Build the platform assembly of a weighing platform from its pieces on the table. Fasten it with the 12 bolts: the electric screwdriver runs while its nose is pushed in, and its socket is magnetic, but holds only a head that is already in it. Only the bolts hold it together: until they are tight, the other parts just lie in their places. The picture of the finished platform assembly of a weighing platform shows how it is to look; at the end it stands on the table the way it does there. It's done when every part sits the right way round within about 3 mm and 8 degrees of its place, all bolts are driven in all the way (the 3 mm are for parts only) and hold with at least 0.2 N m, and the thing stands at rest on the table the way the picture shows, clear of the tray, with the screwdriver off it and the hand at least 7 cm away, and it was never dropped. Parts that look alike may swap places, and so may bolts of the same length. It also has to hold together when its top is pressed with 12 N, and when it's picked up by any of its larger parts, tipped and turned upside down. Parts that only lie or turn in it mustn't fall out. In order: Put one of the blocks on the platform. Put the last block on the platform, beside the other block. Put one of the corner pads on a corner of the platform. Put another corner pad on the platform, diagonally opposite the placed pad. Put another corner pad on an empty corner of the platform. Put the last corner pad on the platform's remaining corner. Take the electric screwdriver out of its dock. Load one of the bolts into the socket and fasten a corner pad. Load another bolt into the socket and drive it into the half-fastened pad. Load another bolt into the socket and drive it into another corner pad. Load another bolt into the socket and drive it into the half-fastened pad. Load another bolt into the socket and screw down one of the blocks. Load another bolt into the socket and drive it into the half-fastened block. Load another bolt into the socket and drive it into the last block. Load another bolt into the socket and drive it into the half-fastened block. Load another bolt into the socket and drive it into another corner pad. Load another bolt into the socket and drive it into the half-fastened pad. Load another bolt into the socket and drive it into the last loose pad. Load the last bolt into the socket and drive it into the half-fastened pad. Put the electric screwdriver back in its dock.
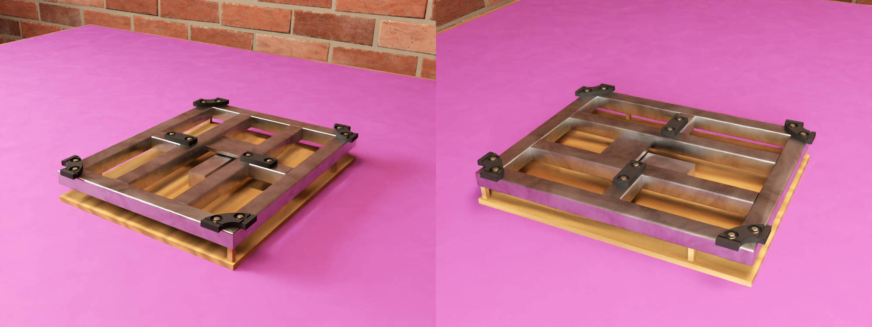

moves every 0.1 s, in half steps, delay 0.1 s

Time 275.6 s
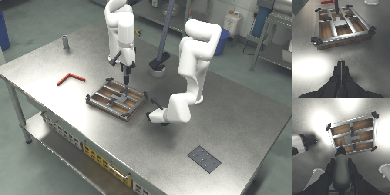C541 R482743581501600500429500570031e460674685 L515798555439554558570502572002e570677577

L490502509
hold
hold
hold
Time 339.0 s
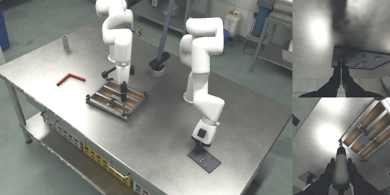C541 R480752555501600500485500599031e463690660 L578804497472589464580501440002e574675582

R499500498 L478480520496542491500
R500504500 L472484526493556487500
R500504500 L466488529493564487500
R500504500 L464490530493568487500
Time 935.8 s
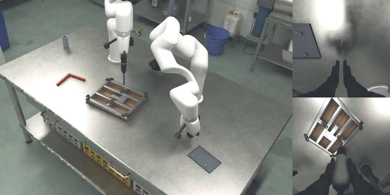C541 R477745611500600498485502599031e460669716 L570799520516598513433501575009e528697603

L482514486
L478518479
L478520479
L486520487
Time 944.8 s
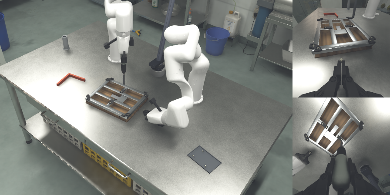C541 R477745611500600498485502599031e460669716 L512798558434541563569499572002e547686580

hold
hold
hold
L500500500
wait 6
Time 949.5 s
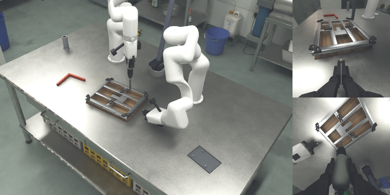C541 R489742593501600499462501593031e462671696 L511799558434540563569500572002e546687580

R549502427498472501500
R549506427500472500500
R547508428499472498500
R544508433498474499500
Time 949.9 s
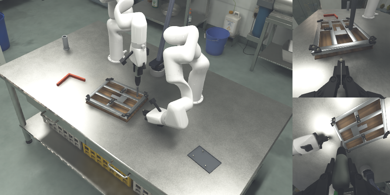C541 R500743577500600499443501582031e465678678 L511799558434540563569500572002e546687580

R542510437498476501500
R532510455498484501500
R515504471498490501500
R507496486
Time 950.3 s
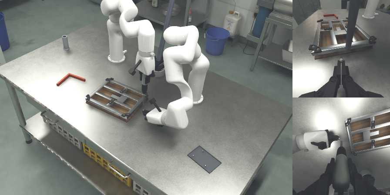C541 R508746564501600500430501572031e470688663 L511799558434540564569500572002e546687580

hold
hold
hold
hold
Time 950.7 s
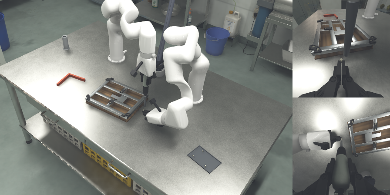C541 R509746563501600499429501570031e470689662 L511799558434540564569500572002e546687580

R500498500
hold
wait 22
R499498498502494499500
R497500497502484499500
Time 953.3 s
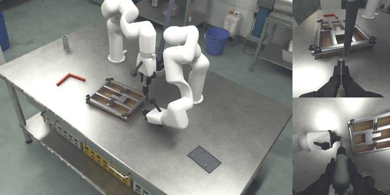C541 R509746563501600499428501570031e470689662 L511799558434540564569500572002e546687580

R495506495500468500500
R494512491499446498500
R494514491500434500500
R494514493500434500500
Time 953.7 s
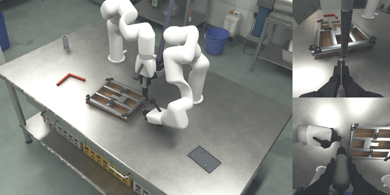C541 R508748561501600500410501544031e470690661 L511799558434540564569500572002e546687580

R499508498499446498500 L500498500
R498508501500460500500
R498506501500474500500
R500500500500488500500 L500500500
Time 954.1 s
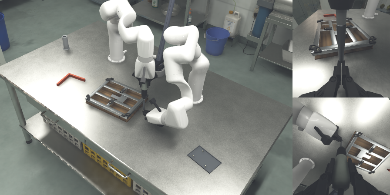C541 R508750560501600500400501509031e468691660 L511799558434540563569500572002e546687580

R500500500500506500500
R502500499500532500500
R502500499500552500500
R502500501498558501500
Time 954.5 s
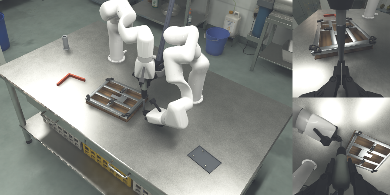C541 R508750560502600500402502521031e468691660 L511799558434540563569500572002e546687580

R501500502498560501500
R499500502500560500500
R496500501500560500500
R498498499500560500500
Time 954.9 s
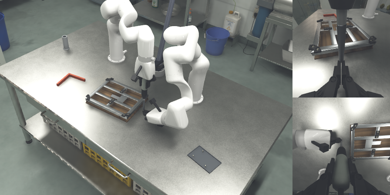C541 R507750561501600499422502563031e469690661 L511799559434540564569500572002e546687580

R499500498500558500500
R502500499500558500500
R502500501500560500500
R502500501500558500500
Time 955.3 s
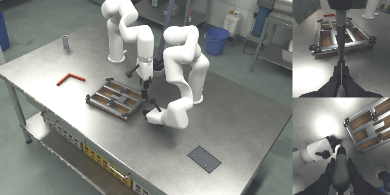C541 R507750561501600498457502590031e471690661 L511799558434540563569500572002e546687580

R500500500500560500500
R500498500500558500500
R500498500500560500500
R500498500500560500500
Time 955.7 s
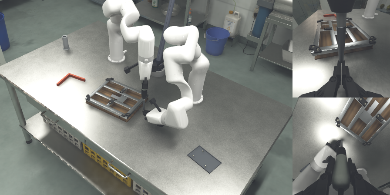C541 R508750561500600498501502600031e472690662 L511799558434540564569500572002e546687580

R499498498500558500500
R500498500500558500500
R500500500500544500500
R500500500500516500500
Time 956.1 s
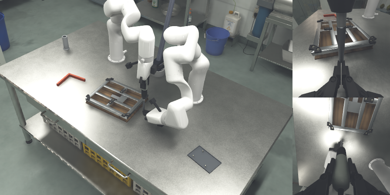C541 R508750561499600498544502590031e474690662 L511799558434540564569500572002e546687580

R500500500500494500500
hold
R500500500500490500500
R499500498500476500500
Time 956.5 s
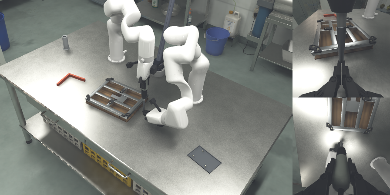C541 R508751561499600498543502590031e474690662 L511799558434540563569500572002e546687580

R499500498500466500500
R498500501500462500500
R500500500500458500500
R500500500500458500500
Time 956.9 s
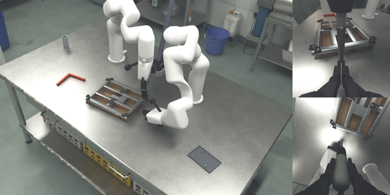C541 R507751561500600498518502598031e473690662 L511799558434540563569500572002e546687580

R500502500500458500500
R498500501500460500500
R500500500500472500500
R501502502500492500500
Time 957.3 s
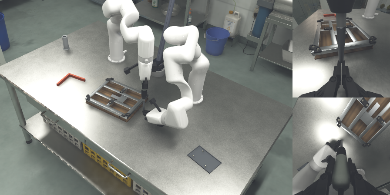C541 R507751561500600498488502599031e472690662 L511799558434540563569500572002e546687580

R500502500500506500500
hold
hold
hold
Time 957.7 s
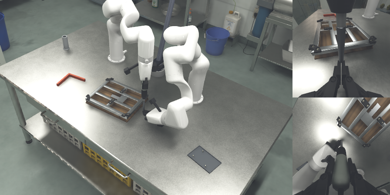C541 R507751561500600498489502599031e472690662 L511799558434540563569500572002e546687580

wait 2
R500500500500492500500
R500496500500474500500
R500496500500456500500
R500496500500450500500
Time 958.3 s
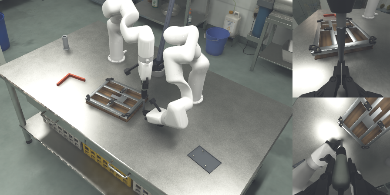C541 R507751561500600498476502597031e472690662 L511799558434540563569500572002e546687580

R500496500500450500500
R502496499500448500500
R502498499500450500500
R500498500500450500500
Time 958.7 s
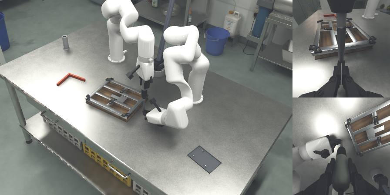C541 R508750561501600499441501581031e471690661 L511798558434540564569500572002e546687580

R500496500500450500500
R500498500500450500500
R499498498500450500500
R498498499500450500500
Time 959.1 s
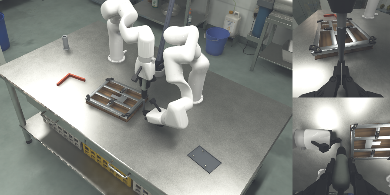C541 R508750561501600499415501553031e470690661 L511798558434540563569500572002e546687580

R498498501500450500500
R498498501500452500500
R500498500500462500500
R500500500500486500500
